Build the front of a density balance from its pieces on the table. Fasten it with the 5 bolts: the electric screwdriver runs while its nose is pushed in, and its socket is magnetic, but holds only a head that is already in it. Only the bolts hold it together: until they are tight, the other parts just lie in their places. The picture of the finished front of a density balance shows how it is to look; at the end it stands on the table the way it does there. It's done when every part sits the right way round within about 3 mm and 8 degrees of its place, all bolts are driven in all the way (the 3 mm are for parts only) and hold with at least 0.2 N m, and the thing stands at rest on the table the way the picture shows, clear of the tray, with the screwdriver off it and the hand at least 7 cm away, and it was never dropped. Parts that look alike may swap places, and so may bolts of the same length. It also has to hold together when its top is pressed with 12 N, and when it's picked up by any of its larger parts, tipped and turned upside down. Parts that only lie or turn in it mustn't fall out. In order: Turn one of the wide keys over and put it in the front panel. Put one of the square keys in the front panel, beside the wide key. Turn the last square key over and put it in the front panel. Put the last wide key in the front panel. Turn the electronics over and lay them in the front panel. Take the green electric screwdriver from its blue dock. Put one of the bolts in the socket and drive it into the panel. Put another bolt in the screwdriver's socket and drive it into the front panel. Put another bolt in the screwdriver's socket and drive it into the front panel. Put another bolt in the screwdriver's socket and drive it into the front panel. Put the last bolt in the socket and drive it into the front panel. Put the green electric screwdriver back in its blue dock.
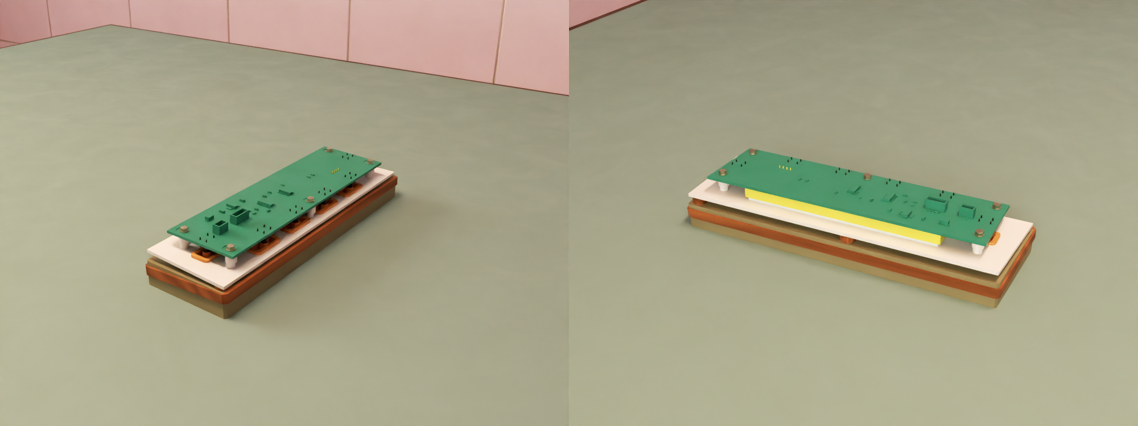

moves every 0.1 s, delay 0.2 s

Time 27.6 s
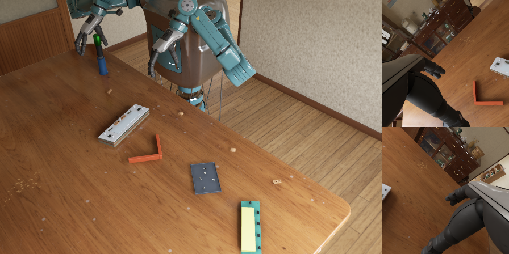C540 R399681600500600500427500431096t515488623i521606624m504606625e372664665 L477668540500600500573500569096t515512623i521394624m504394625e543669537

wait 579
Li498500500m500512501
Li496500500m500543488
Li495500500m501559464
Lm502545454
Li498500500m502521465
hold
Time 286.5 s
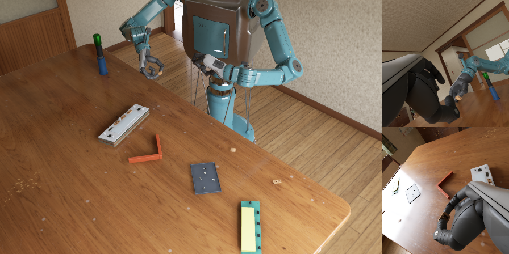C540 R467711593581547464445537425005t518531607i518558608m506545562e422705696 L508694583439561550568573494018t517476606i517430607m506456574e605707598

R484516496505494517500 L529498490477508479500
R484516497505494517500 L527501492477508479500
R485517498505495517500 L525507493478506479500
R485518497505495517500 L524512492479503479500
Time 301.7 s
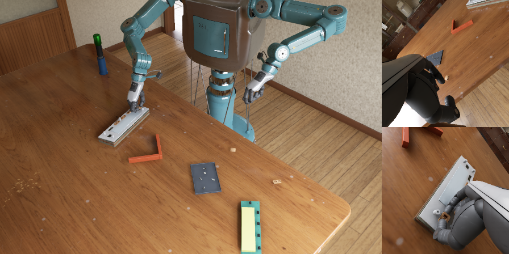C540 R440752589507599513449515415005t518531607i518557607m506545562e429695673 L564723562500600501573500568018t517476606i517430607m506456574e644656609

hold
R500502499
R501502501
hold
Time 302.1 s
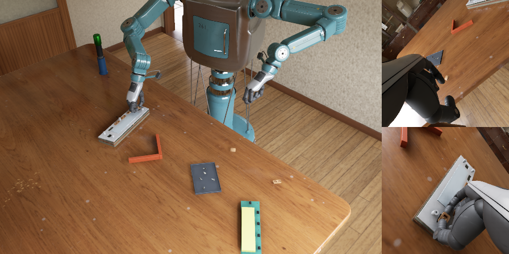C540 R440752588507599513449515415005t518531607i518557607m506545562e429695673 L564723562500600501573500568018t517476606i517430607m506456574e644656609

R501502501
hold
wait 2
Re529540504
hold
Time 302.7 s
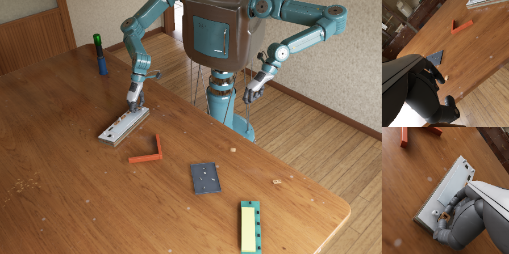C540 R440752588507599513449515415005t518531607i518557607m506545562e429695673 L564723562500600501573500568018t517476606i517430607m506456574e644656609

hold
hold
hold
hold
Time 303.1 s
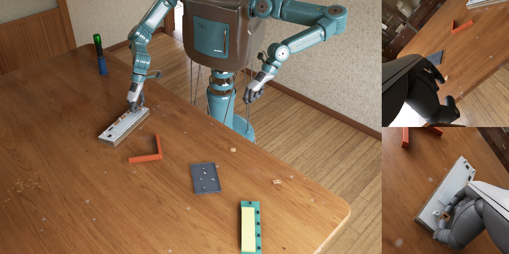C540 R440752588507599513449515415005t518531607i518557607m506545562e436705675 L564723562500600501573500568018t517476606i517430607m506456574e644656609

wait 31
R500501501
R500500501
R499499500
R499499501
R500499501501501500500
hold
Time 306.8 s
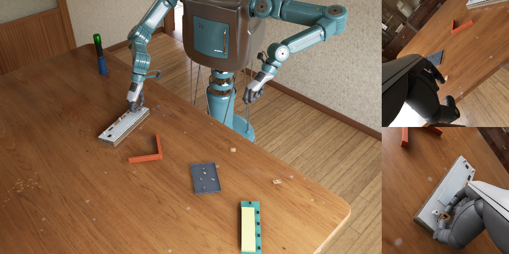C540 R440752588507599514449515415005t518531607i518558607m506545562e436705675 L564723562500600501573499568018t517476606i517430607m506456574e644656609

R500500500
R500501500500500499500
hold
hold
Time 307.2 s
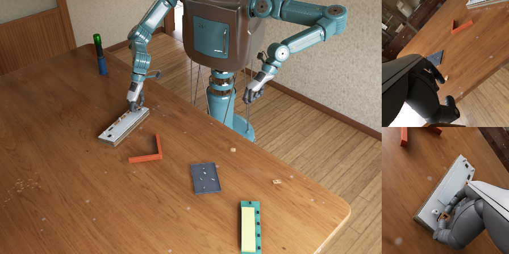C540 R440752589507599514448516416005t518531607i518558607m506545562e436705674 L564723562500600501573500568018t517476606i517430607m506456574e644656609

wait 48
R501501500
R501502500
hold
R500503500
hold
R501502500
hold
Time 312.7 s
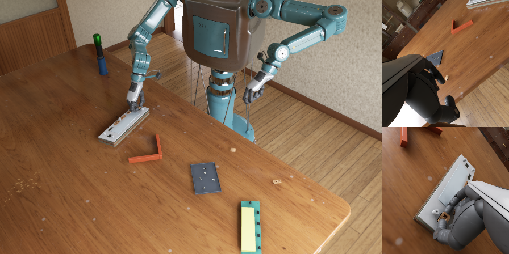C540 R440752589508599514448516416005t518531607i518557607m506545562e436705675 L564723562500600501573500568018t517476606i517430607m506456574e644656609

R500502499
R499502499
R500502499
R501502500
R502502501
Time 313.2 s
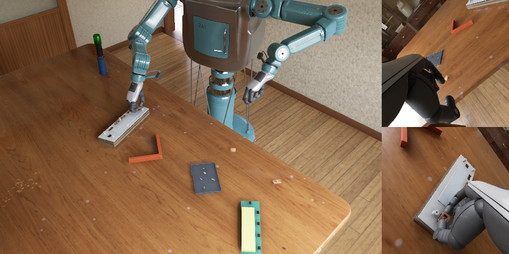C540 R440752588508599514448516416005t518531607i519557607m506545562e436705674 L564723562500600501573500568018t517476606i517430607m506456574e644656609

R502502502
R502502503
R501502503
R499502502
R498502501
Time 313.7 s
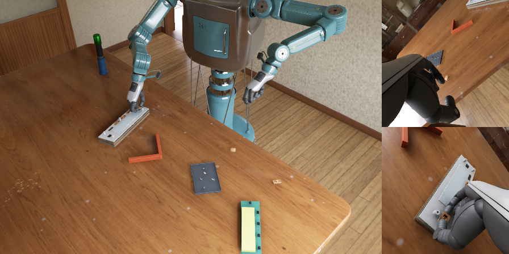C540 R440752589508599514448516416005t518531607i518557607m506545562e436705675 L564723562500600501573500568018t517476606i517430607m506456574e644656609

R497502500
R497502499501500500500
R498502498
R500502498
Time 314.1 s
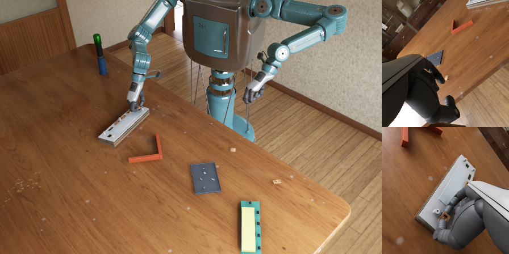C540 R440752589508599514449516416005t518531607i518557607m506545562e436705675 L564723562500600501573500568018t517476606i517430607m506456574e644656609

R501502500
R502502502
hold
hold
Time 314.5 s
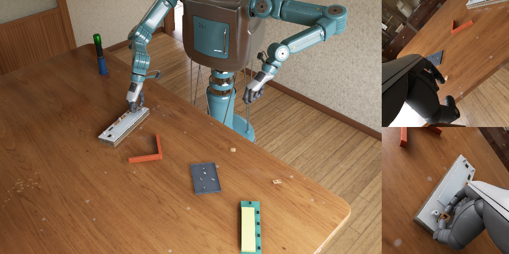C540 R440752588508599514448516416005t518531607i518557607m506545562e436705674 L564723562500600501573500568018t517476606i517430607m506456574e644656609

hold
hold
Re528524499
hold
hold
